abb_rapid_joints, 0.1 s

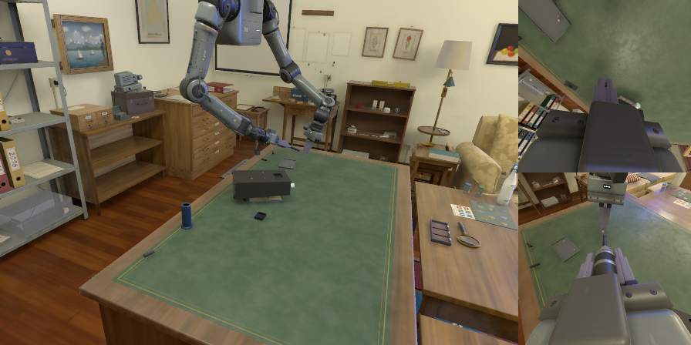R joints -13 18 -54 81 0 7 -8, 255 72 236, 51 76 -40, 85 -50 13, 37. L joints 20 21 -33 53 -71 -45 140, 349 216 172, -26 -15 -95, 79 -60 -13, 2. Torso joints 778. Base. Camera 742 -1447 750, -34 85 -40, 92 39 5
T_ROB_R: MoveAbsJ [-12.6,18.4,-54.2,80.9,0.0,7.3,-8.2], vmax, fine, tool0;
T_ROB_R: g_MoveTo 36.8;
T_ROB_L: MoveAbsJ [19.8,20.6,-33.2,53.3,-71.4,-45.4,139.6], vmax, fine, tool0;
T_ROB_L: g_MoveTo 1.9;
Set_torso [777.9];
Set_base [0.0,0.0,0.0];

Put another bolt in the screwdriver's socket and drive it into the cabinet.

T_ROB_R: MoveAbsJ [-12.8,17.9,-54.7,79.7,1.1,9.9,-9.8], vmax, fine, tool0;
T_ROB_R: g_MoveTo 27.3;
T_ROB_L: MoveAbsJ [19.7,20.6,-33.2,53.4,-71.3,-45.4,139.6], vmax, fine, tool0;
T_ROB_L: g_MoveTo 0.0;
Set_base [0.0,-0.2,0.0];
